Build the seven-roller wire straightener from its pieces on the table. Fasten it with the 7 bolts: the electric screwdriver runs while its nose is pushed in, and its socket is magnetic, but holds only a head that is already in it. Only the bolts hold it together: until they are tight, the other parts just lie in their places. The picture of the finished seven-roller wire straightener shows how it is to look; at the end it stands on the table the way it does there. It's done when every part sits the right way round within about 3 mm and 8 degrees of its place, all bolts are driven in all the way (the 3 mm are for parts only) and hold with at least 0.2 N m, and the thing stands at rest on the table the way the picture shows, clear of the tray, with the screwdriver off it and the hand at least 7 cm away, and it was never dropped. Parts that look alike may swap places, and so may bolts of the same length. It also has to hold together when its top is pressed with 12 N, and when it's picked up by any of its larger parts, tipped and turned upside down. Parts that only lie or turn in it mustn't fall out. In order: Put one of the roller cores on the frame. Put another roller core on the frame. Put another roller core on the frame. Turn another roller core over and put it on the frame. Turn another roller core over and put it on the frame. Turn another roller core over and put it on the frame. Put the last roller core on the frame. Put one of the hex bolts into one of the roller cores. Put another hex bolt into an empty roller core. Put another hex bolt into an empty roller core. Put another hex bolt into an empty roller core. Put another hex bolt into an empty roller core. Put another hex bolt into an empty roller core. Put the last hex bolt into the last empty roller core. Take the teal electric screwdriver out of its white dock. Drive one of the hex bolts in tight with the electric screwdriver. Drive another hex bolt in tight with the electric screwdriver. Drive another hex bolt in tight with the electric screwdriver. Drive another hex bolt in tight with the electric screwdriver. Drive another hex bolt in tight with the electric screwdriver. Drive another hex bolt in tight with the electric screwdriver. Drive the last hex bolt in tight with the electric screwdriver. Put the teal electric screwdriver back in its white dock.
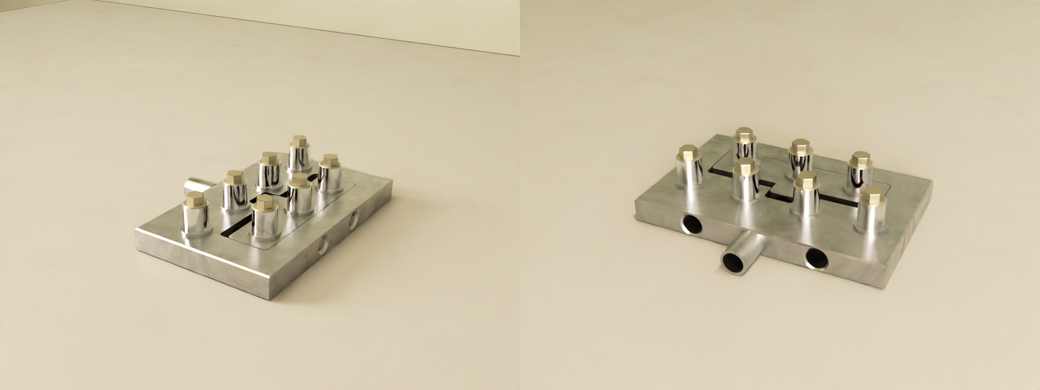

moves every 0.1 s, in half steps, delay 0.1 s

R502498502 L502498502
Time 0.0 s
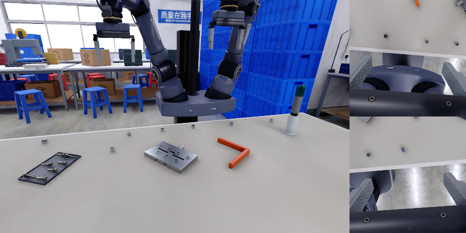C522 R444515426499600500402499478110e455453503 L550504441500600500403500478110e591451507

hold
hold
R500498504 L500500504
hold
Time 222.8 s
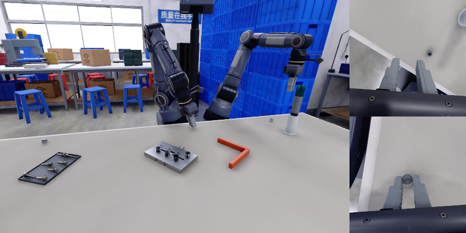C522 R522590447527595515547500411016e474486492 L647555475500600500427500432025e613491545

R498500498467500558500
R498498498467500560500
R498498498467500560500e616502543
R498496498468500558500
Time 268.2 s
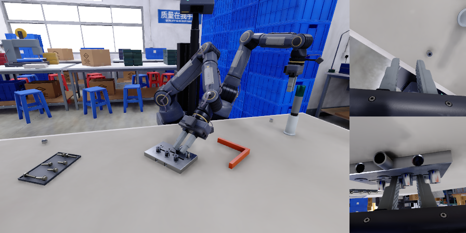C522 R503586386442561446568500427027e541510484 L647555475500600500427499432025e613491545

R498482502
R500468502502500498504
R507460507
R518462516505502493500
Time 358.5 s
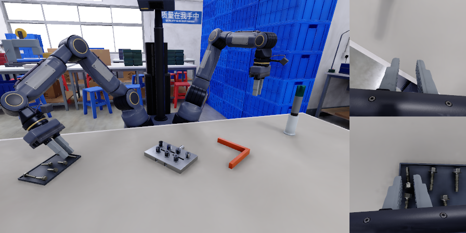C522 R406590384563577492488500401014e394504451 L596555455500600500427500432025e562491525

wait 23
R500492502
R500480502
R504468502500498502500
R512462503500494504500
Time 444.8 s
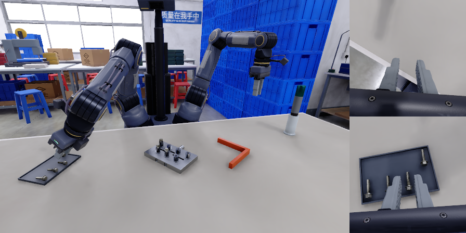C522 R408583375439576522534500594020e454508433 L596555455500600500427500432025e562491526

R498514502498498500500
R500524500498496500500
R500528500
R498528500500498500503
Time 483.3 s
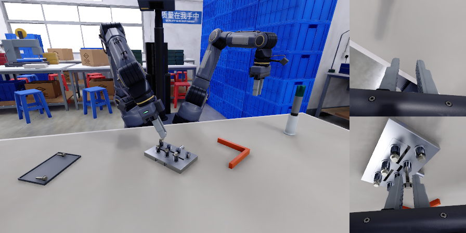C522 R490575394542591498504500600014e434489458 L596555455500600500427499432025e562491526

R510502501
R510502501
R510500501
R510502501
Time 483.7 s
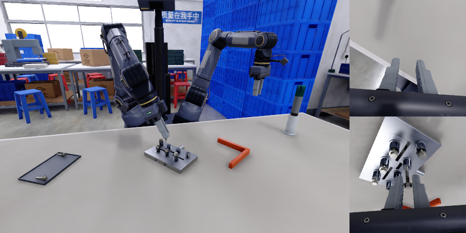C522 R493575393542591498504501600014e435490457 L596555455500600500427499432025e562491526

R508504501
R508506501
R508506501
R506506501
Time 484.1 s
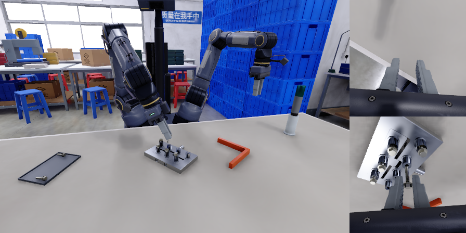C522 R495577393542591498504500600014e437490456 L596555455500600500427499432025e562491526

R502506502
R498508502
R498510500
R498508500
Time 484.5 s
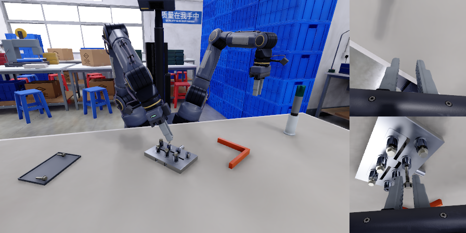C522 R496578393542591498504501600014e437490456 L596555455500600500427499432025e562491526

R500504502
R500502502500500496500
R500502502501500492500
R498498500500500486500
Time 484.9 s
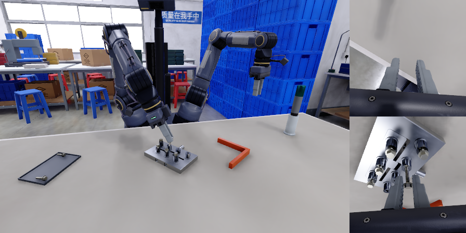C522 R496579393544590498504500600014e438491455 L596555455500600500427499432025e562491526

R496498500500500480500
R494500501499500476500
R492500501499500476500
R492502503499500478500
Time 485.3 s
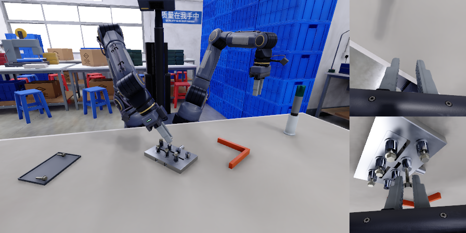C522 R495580393556583498504500600014e433491454 L596555455500600500427499432025e562491526

R494502503498500480500
R494504503498500482500
R496506500
R498508502
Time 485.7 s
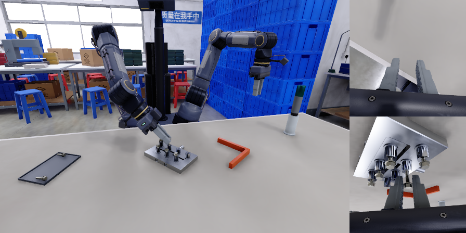C522 R494581394566575497504500600014e427492452 L596555455500600500427499432025e562491526

R500508502
R498508502
R500508500
R500508500
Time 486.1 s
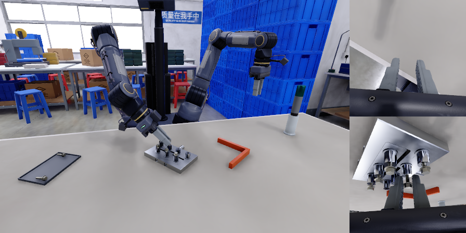C522 R494583394567575497504500600014e427493451 L596555455500600500427499432025e562491526

hold
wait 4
R498498502500500500515
R498498502500500500506
hold
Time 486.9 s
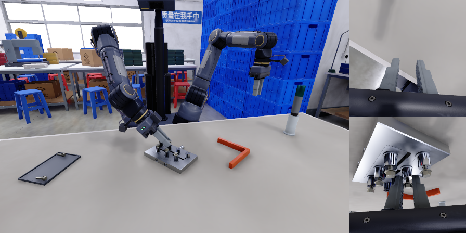C522 R494583394566575497504500600014e427493450 L596555455500600500427499432025e562491526

hold
hold
hold
hold
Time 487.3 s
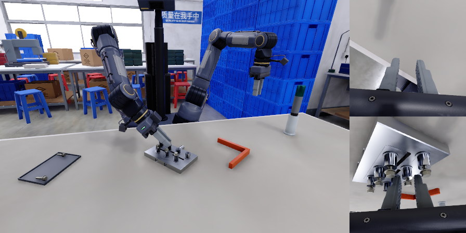C522 R494583394566575497504500600020e427493450 L596555455500600500427499432025e562491526

hold
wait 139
R500496502
R498484502
R496470500
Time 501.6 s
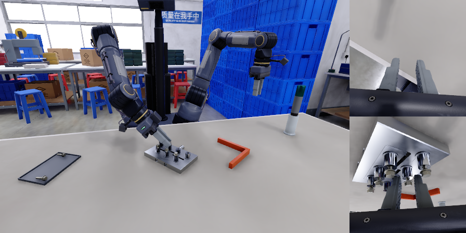C522 R494583394566575497504500600020e427493451 L596555455500600500427500432025e562491526

R490460499500502504500
R478462499501502510500
R459474497500504518500
R439490495501506526500
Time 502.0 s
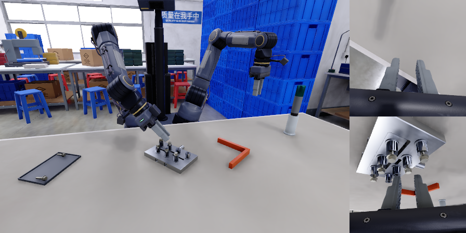C522 R492576393564577497505500600020e426491455 L596555455500600500427500432025e562491526

R417502494502508536500
R396508492503510544500
R384512491506512550500e514494515
R376514490508512551500
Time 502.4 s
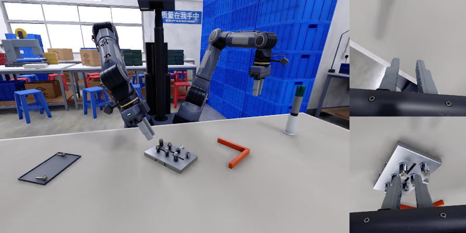C522 R476576392543590495510500599020e426489460 L596555455500600500427500432025e562491526

R374514490508512553500
R372512491508512553500
R374510492510514553500
R374508492512514553500
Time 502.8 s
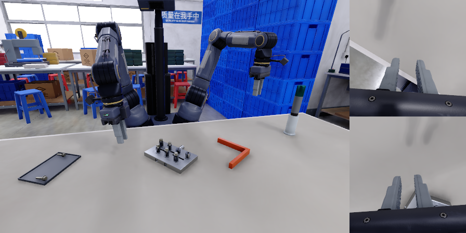C522 R451579390508600498519500598020e429489460 L596555455500600500427500432025e562491526

R378506492512512553500
R374504492514512555500
R377504494516512552500
R381506496516512550500
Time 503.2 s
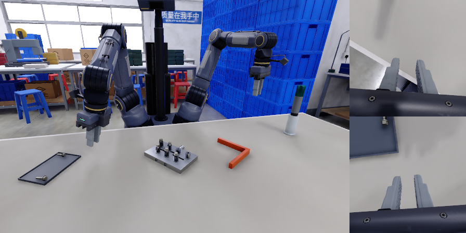C522 R425580388471595508529501596020e437491453 L596555455500600500427500432025e562491526

R395510498515510545500
R418512502512508535500
R446512500509504523500
R466510500506502513500
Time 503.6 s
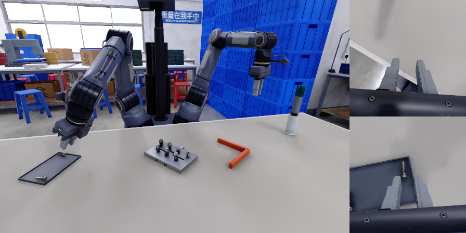C522 R404582387445581521536500593020e445498443 L596555455500600500427500432025e562491526

R484506500
R494502501500500502500
hold
hold
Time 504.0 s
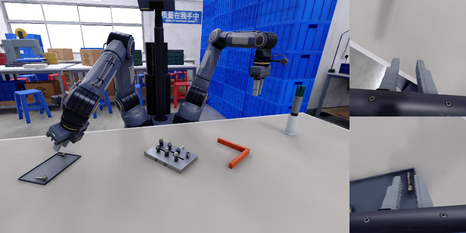C522 R400583387440577523537500593020e446500440 L596555455500600500427500432025e562491526

hold
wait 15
R500500502500500500503
R500508502
R500518504500498500500
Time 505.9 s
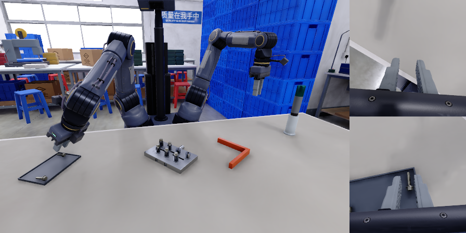C522 R400584387440577523537500593021e447500439 L596555455500600500427500432025e562491526

R498524504500496500495
R498526504
R498522502
R500514502
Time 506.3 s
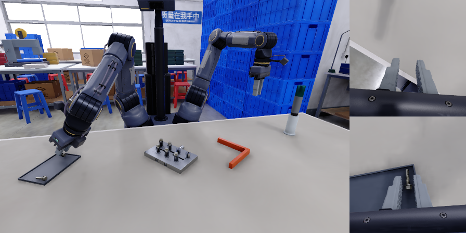C522 R400589387440576522535500594018e447501438 L596555455500600500427500432025e562491526

R500506500
hold
hold
R498498502500500500482
hold
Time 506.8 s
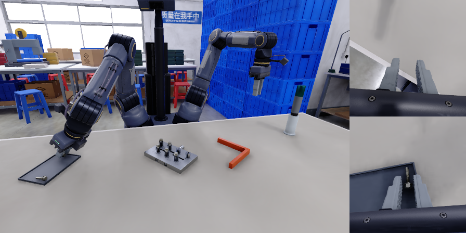C522 R400590387440577522535500594018e448502437 L596555455500600500427500432025e562491526

hold
hold
R500500502
hold
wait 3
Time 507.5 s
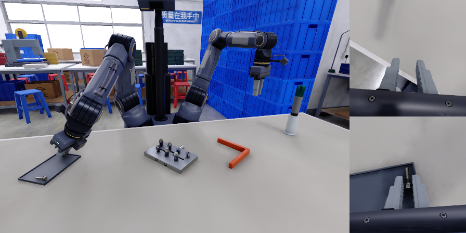C522 R400590387439576522535500594014e448502437 L596555455500600500427500432025e562491526

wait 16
R498494502
R498484502
R502470502
R510458501498502498500
R524452501497502492500
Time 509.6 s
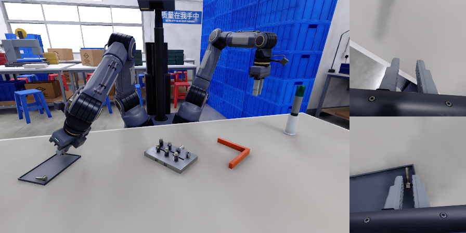C522 R400587387440577522535500594014e447501439 L596555455500600500427500432025e562491526

R538456502495502489500
R557456501492502483500
R571458504491504477500
R585458504491506473500
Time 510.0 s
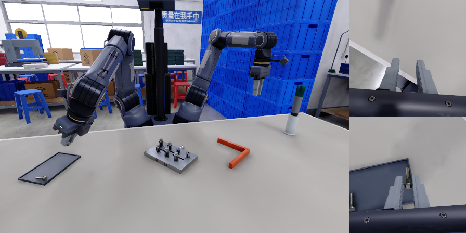C522 R408578387446582520536501593014e445496445 L596555455500600500427500432025e562491526

R599460507488506469500
R606464508486506467500
R607470506486508465500
R607478504486508465500
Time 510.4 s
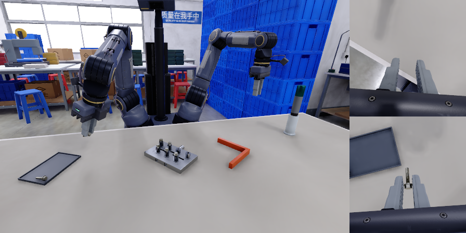C522 R428569388466593514540501592014e442492454 L596555455500600500427500432025e562491526

R613486505484508464500
R616494507482506466500
R618500506482506466500
R619504504482506464500
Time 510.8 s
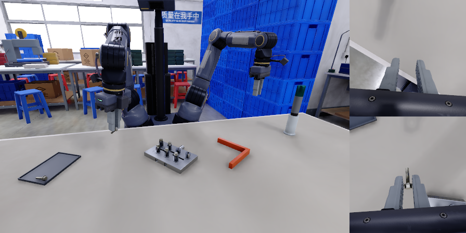C522 R451566389490599504545501589014e439489460 L596555455500600500427500432025e562491526

R617508502482508464500
R617512502482508464500
R611516503482506466500
R601518502482506468500
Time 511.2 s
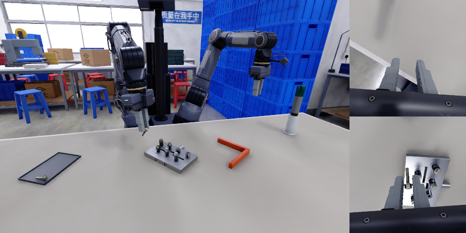C522 R477568389515598491550500587014e439488463 L596555455500600500427500432025e562491526

R589524502483506474500
R566524500488504479500
R542520501490502487500
R522514501495502493500
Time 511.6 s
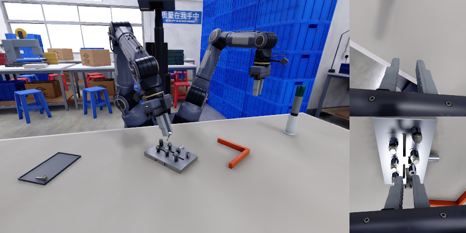C522 R495573390532592480553500585014e441488464 L596555455500600500427499432025e562491526

R508508503498500496500
R500502500
hold
hold
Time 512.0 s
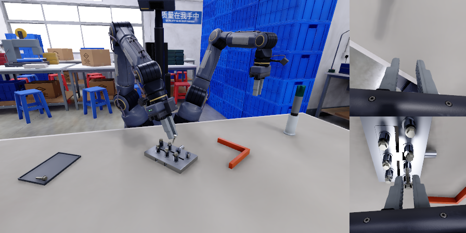C522 R499575390536591477554500584014e442488463 L596555455500600500427499432025e562491526

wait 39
R502498500
R506500497
R508502497
R510504497
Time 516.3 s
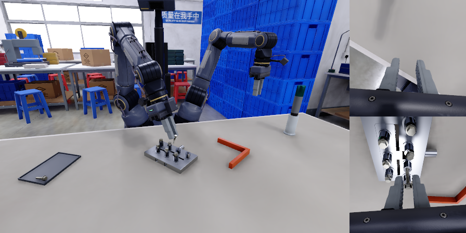C522 R499575389536591477553500585014e442488463 L596555455500600500427499432025e562491526

R509502495
R507502495
R507504495
R505506495
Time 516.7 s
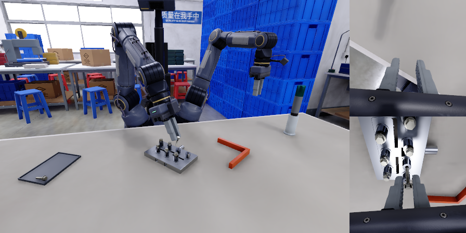C522 R501575388535591478553500585014e445489462 L596555455500600500427499432025e562491526

R506506497
R504508500
R502510502
R500510500
